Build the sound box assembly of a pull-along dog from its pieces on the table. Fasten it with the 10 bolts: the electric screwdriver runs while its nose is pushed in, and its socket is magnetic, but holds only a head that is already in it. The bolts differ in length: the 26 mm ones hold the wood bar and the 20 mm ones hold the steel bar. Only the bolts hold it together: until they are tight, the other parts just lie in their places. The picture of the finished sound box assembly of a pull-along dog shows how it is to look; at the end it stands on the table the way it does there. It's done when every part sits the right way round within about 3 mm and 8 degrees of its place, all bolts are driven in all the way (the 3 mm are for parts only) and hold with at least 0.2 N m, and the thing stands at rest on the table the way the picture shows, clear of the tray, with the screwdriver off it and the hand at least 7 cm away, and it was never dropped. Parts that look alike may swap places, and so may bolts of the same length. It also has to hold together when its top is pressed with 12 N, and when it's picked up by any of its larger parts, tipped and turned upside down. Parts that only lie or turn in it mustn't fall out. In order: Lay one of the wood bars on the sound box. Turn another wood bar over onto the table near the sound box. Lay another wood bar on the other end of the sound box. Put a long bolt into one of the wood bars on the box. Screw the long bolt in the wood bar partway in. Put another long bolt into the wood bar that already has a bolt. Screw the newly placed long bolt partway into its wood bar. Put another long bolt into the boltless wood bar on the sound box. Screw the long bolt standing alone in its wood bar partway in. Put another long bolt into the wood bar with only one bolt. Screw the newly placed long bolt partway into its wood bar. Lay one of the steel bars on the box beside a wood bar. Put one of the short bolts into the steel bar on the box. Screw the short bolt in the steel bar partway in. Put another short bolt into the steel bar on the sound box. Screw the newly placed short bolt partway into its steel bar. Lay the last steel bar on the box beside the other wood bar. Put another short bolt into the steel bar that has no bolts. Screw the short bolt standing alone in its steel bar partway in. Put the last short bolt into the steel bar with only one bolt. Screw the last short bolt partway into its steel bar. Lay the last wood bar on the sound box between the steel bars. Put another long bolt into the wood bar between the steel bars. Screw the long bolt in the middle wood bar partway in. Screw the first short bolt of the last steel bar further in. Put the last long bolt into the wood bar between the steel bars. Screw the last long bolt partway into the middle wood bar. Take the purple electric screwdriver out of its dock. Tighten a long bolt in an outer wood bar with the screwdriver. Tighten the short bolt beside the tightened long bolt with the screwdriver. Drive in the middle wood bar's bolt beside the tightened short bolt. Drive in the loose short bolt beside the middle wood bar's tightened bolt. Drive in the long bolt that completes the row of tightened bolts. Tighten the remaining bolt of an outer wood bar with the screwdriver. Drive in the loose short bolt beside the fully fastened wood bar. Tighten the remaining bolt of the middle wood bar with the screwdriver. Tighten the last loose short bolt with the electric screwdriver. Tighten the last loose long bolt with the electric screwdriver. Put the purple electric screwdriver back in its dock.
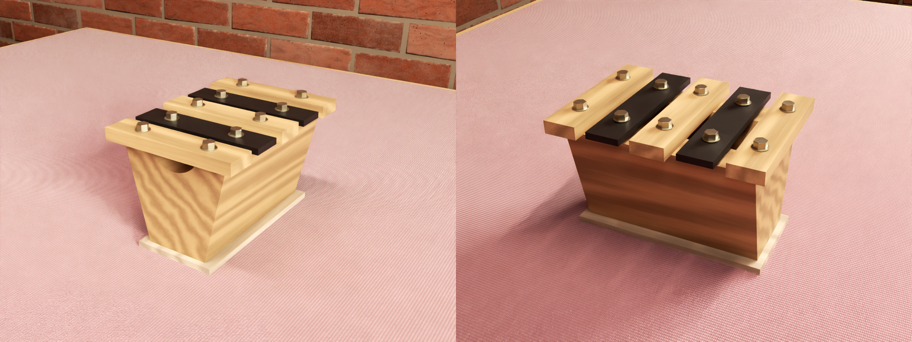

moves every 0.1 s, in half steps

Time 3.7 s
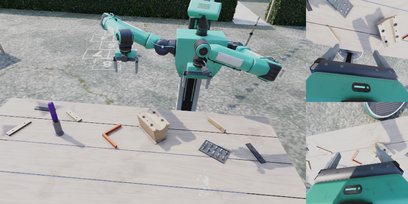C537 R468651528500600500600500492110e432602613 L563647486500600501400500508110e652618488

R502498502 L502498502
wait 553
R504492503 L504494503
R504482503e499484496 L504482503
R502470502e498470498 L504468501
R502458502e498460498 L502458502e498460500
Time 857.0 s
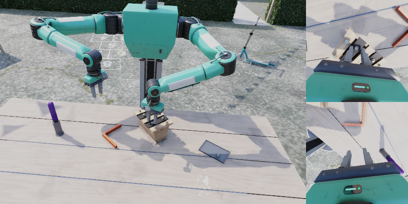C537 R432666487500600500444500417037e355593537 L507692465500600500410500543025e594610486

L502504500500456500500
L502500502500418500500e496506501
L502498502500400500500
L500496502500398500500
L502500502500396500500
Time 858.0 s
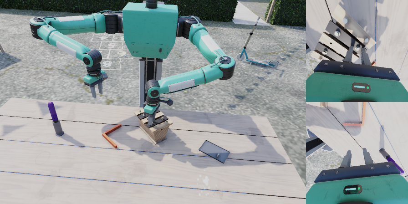C537 R432666487500600500444500417037e355592536 L507693465501600500468500405025e595617488

L502500502500398500500
L502498502500398500500
L502498502498396500500
L502500502498396500500
L500500502500396502500
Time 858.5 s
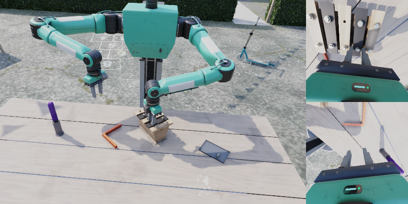C537 R432666487500600500444500417037e355592536 L507693465501600501560500420025e596621489

L502498502500396502500
L502498502500398500500e499514504
L502498500500396500500
L500498500500396500500
L502500502500398500500
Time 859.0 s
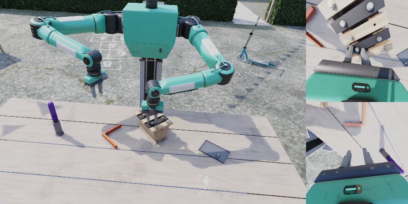C537 R432666487500600500444500417037e355592536 L507693465500600501600500505025e596626490

L500500502500396500500
L502500502500396500500
L502498502500396500500
L501498504500396500500
L500498502498398500500e495520505
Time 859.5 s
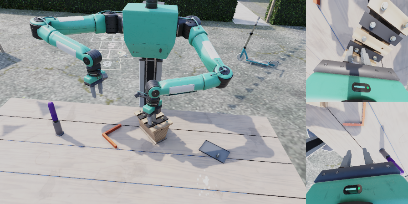C537 R432666487500600500444500417037e355592536 L507693465500600500552500586025e596633493

L500500502500404500500
L502498502500440500500
L502498502500478500500
L502498502
hold
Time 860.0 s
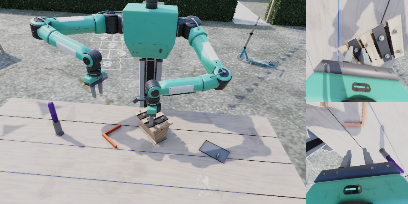C537 R432666487500600500444500417037e355592537 L507693465500600500508500600025e596636494

hold
hold
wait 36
L502498502500500500492
L506500501
L508500502500500500491
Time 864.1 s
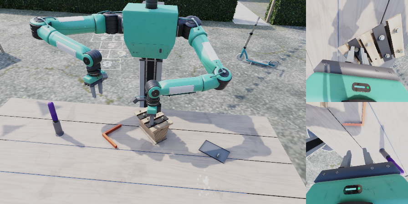C537 R432666487500600500444500417037e355592537 L508693465500600500508500600011e596636494

hold
hold
L502500502
L502502502500500500497
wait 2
L504504503
L502502502
L500502502
L495502503
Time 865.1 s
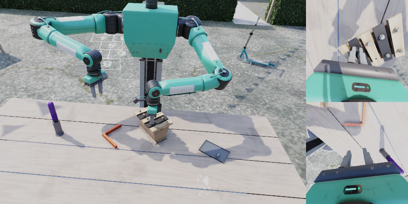C537 R432666487500600500444500417037e355592536 L508693465500600500508500600009e596636494

hold
hold
L500502502
L500502502500512502500
L500502502500548502500
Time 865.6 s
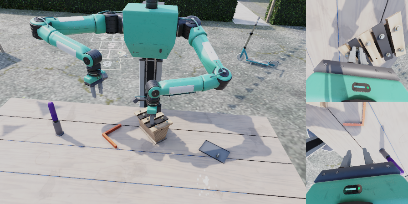C537 R432666487500600500444500417037e355592536 L508693465500600500516500599009e596636494

L500502502500580500500
L500502502500592500500
L500502502500596502500
L501502504500596502500
L501502504500596500500
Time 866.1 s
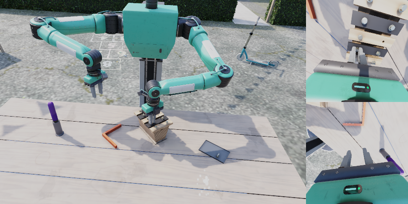C537 R432666487500600500444500417037e355592536 L508694465500600500585500553009e597631492

L501502504500598500500
L501502504500596500500
L501502504500594500500
L501500504500596500500
L501502504500596500500
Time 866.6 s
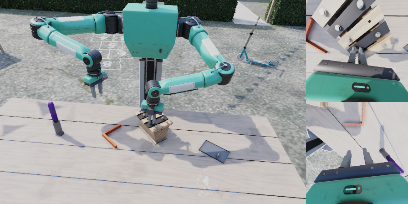C537 R432666487500600500444500417037e355592536 L507694465500600500594500467009e597626490

L502502502500596498500
L502502502500596498500
L504502503502596500500
L504502503502596500500
L504502503500596498500
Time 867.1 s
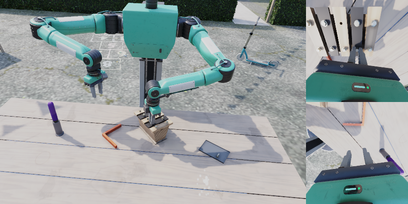C537 R432666487500600500444500417037e355592537 L507694465500600500533501406009e596621489

L504502503498596498500
L504502503500596500500
L504502503500594500500
L504504503500594498500
L502502502500594498500
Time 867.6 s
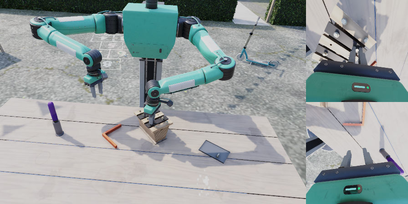C537 R432666487500600500444500417037e355592536 L507694465500600500448500415009e596618488

L502502502500596498500
L502502502500596500500
L502502500500594500500
L502502500498596500500
L502502500498596500500
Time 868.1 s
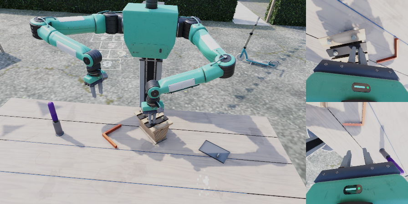C537 R432665487500600500444500417037e355592536 L507694465500600500401500488009e595614487

L502502500500596500500
L502502500500596498500
L502502500498596500500
L502502500498594500500
L502502500500596500500
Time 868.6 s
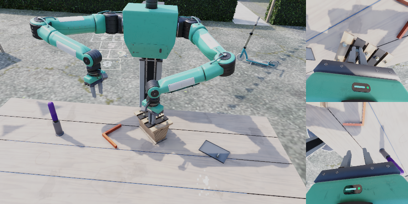C537 R432665487500600500444500417037e355592536 L507694465500600500428500569009e594611486

L502502502500590500500
L502502502498556500500
hold
hold
L502502502500500500500
hold
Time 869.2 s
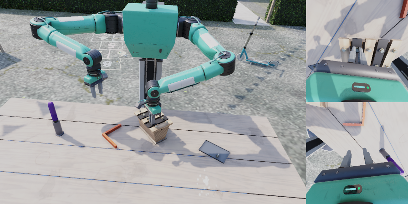C537 R432666487500600500444500417037e355592536 L508694465500600500456500590009e594610486

Le507534507
L502498502
L502494502
hold
L502494502
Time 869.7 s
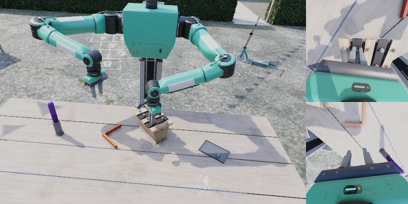C537 R432666487500600500444500417037e355592537 L508694465500600500455500590009e595613487

hold
hold
hold
hold
hold
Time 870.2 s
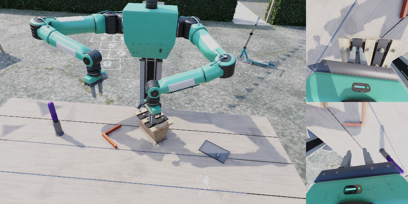C537 R432666487500600500444500417037e355592537 L508694465500600500455500589009e595613487

hold
hold
hold
hold
hold
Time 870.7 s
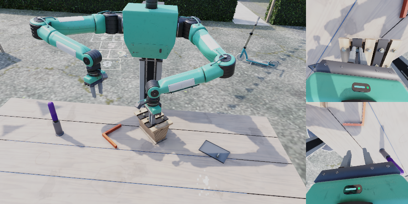C537 R432666487500600500444500417037e355592537 L508694465500600500455500589009e595613487

hold
hold
hold
hold
hold
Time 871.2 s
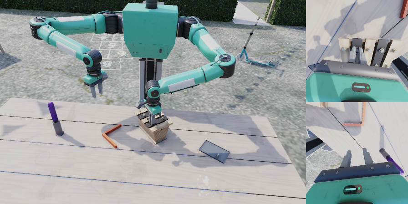C537 R432666487500600500444500417037e355592537 L508694465500600500455500589009e595613487

hold
hold
hold
hold
hold
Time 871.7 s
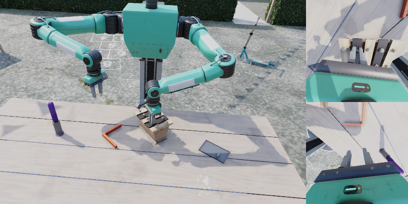C537 R432666487500600500444500417037e355592537 L508694465500600500455500589009e595613487

hold
hold
hold
hold
hold
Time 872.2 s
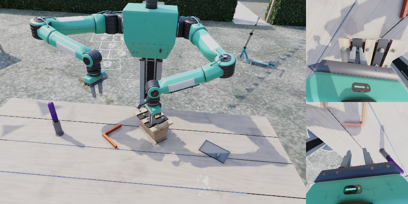C537 R432666487500600500444500417037e355592537 L508694465500600500455500589009e595613487

hold
hold
hold
hold
hold
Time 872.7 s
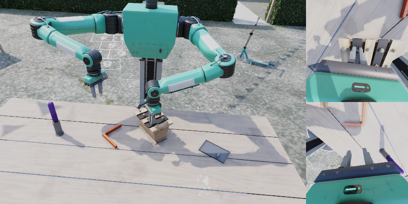C537 R432666487500600500444500417037e355592537 L508694465500600500455500589009e595613487

hold
hold
hold
hold
hold
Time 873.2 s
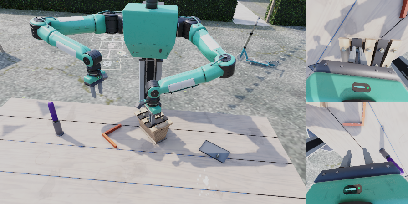C537 R432666487500600500444500417037e355592537 L508694465500600500455500589009e595613487

hold
hold
hold
hold
L502494502500500500513
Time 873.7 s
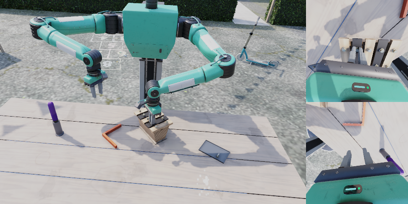C537 R432666487500600500444500417037e355592537 L508694465500600500455500589009e595613487

hold
hold
hold
hold
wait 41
L504494503
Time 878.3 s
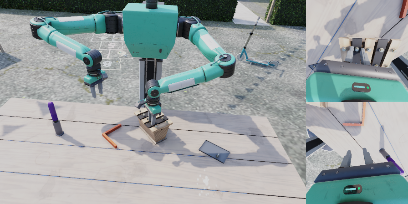C537 R432666487500600500444500417037e355592537 L508693466500600500455500589022e595613487

L504486503
L504474503500494500500
L506466501500484500500
L515462497500466498500
L524464492501448494500
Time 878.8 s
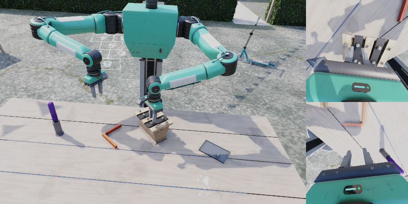C537 R432666487500600500444500417037e355592537 L509687465501600500444500583022e597610487

L531472488500436492500
L535482488500428492500
L538488491500424492500
L538490491500426492500
L539492489500426492500
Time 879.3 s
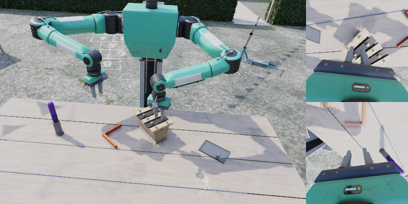C537 R432666487500600500444500417037e355592537 L518682462508600503405507531022e601608488

L539492489500424492500
L539494489500426492500
L539494487498426491500e513494505
L539496489496426489500
L536496491494426489500
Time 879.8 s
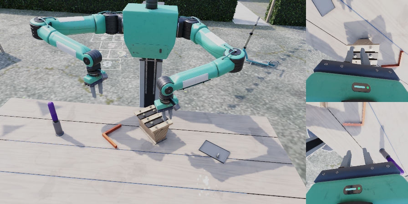C537 R432666487500600500444500417037e355593537 L528681458513599509409515462022e605607490

L534498492494426489500
L534502490494426489500
L536504491492426488500
L536504491490426486500
L538502493491428484500
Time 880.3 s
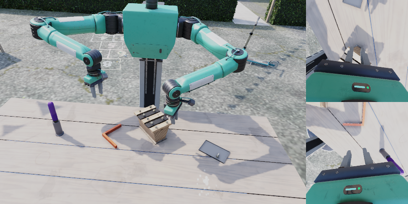C537 R432666487500600500444500417037e355593537 L538681455517598513458519411022e609608492

L538500493491428484500
L537502489489428484500
L537504487489428482500
L535508488489428482500e498498500
L534508490487428481500
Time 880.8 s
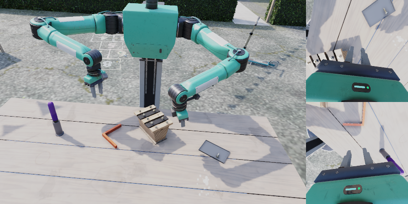C537 R432665487500600500444500417037e355592537 L547683452522596517526511404022e611608493

L536506493487428481500
L538508493488428479500
L536508491488428479500
L534508490488430479500
L536508491488430479500
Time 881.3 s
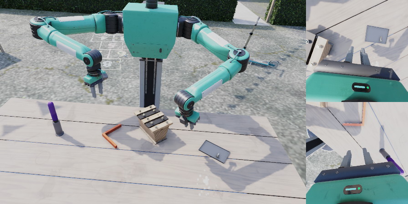C537 R432666487500600500444500417037e355592536 L557685449527593524581491442022e612609493

L536510491488430477500
L534514490486430477500
L532514490486430477500
L534514490484430477500
L536514491484430477500
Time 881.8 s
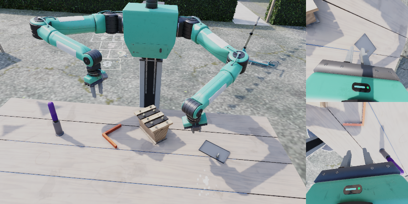C537 R432666487500600500444500417037e355592536 L566689446529591531595468506022e612612494

L536514493485430475500
L534516492483432472500
L534518492483434472500e493506497
L536518491483432472500
L535518488481432472500
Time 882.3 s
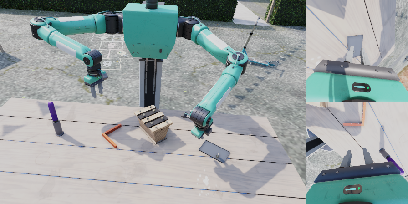C537 R432666487500600500444500417037e355593537 L576694443529588536560453565022e612614494

L534522490481434470500
L534522490482436468500
L534522490482436466500
L534522490482434466500
L535522488482436466500
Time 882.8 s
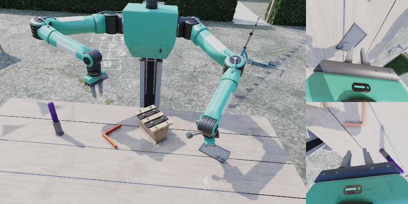C537 R432666487500600500444500417037e355592537 L585701439532585541496458591022e609618493

L535524488482436466500
L530526492482438466500
L532528494482438464500
L532526494482440466500
L529524495483446470500
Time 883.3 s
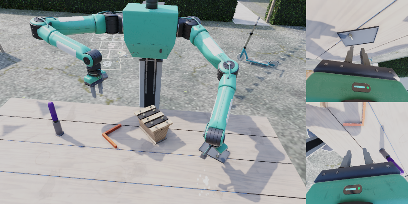C537 R432666487500600500444500417037e355592537 L594708437533582547435484574022e602624492

L523522496486456477500
L515522499491470484500
L510524500494480489500
L504522501
L502520502498498498500
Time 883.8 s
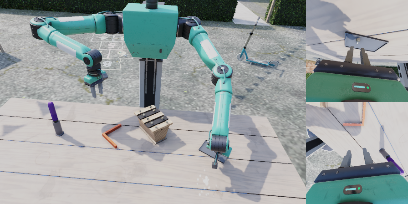C537 R432666487500600500444500417037e355592537 L598715435532581550416499554022e596630491

L502512502
L502502502500500500500
hold
hold
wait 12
L501500504
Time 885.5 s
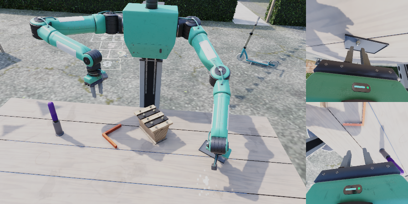C537 R432666487500600500444500417037e355592537 L598717435532580550416500554022e594631491

L501504504
L501508504500502500500
L501508504
L501508504500502500500
L501508504
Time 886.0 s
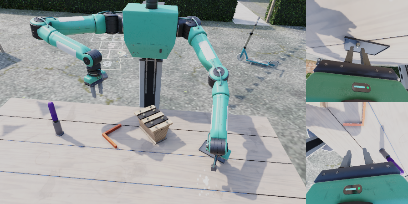C537 R432666487500600500444500417037e355592537 L598719435533580550417499555022e592633491

L501508504
L501508504
L499508504
L497508504
L499504504
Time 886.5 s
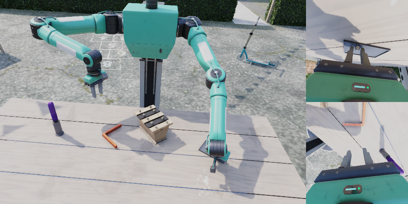C537 R432666487500600500444500417037e355592537 L598722435533580550417499555022e589635491

L499502504
L501502504
L501504504
L501504504
L499496504
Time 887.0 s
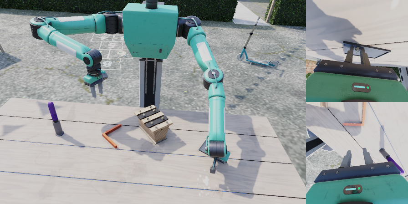C537 R432665487500600500444500417037e355592537 L598723435533580550417500555022e586636491

hold
L503498505
L501498506
hold
hold
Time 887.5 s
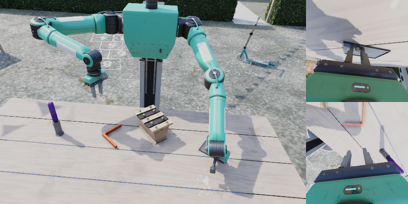C537 R432666487500600500444500417037e355592537 L598723435533580550417500555022e587636491

hold
hold
L501496504500500500478
hold
L499498504
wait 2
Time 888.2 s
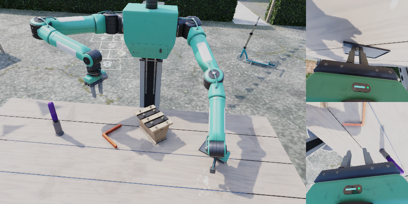C537 R432666487500600500444500417037e355592537 L598723435533580550417499555013e587636491

hold
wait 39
L501490506500502502500
L499474506499502504500
L493456507500504510500
L483442513499506516500
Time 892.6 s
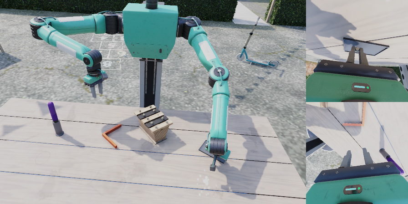C537 R432666487500600500444500417037e355592537 L597718435531581549418497557013e595631491

L469436525500508522500
L450434535501512529500
L437436541499516535500
L435438540499516536500
L433440540497516536500
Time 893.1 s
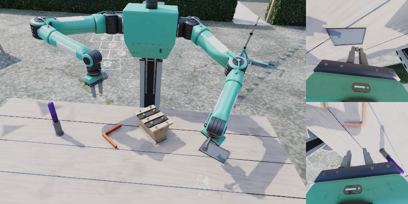C537 R432665487500600500444500417037e355592537 L584702444514588545429477567013e616621498

L428444545495518538500
L426450547492520539500
L426454547492520541500
L426460547490522543500
L423466548486524542500
